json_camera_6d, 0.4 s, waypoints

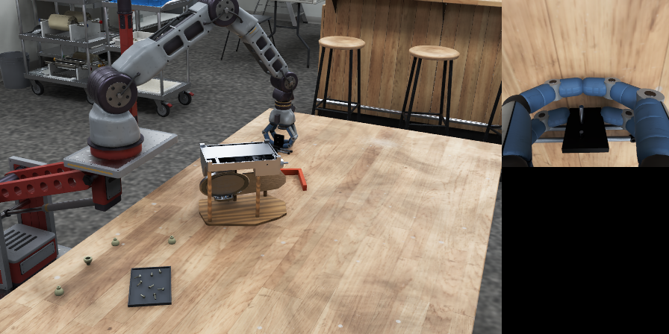R 113 -79 2246, -2 92 40, 87 21 -44, 0, tips 18 -8 130, 18 4 130, -18 24 130, -18 -25 130. Base. Camera 825, 2 -92 -40
{"arm": {"position": [0.113, -0.079, 2.246], "rotation": [0.484, -0.337, 0.807, 0.875, 0.209, -0.438], "gripper": 0.000, "thumb": [0.018, -0.008, 0.130], "index": [0.018, 0.004, 0.130], "middle": [-0.018, 0.024, 0.130], "ring": [-0.018, -0.025, 0.130]}, "base": [0.000, 0.000, 0.000]}

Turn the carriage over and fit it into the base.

{"arm": {"position": [0.112, -0.084, 2.242], "rotation": [0.485, -0.336, 0.808, 0.874, 0.209, -0.438], "gripper": 0.000, "thumb": [0.018, -0.002, 0.127], "index": [0.018, -0.005, 0.125], "middle": [-0.018, 0.015, 0.127], "ring": [-0.018, -0.016, 0.127]}, "base": [0.000, 0.000, 0.000]}
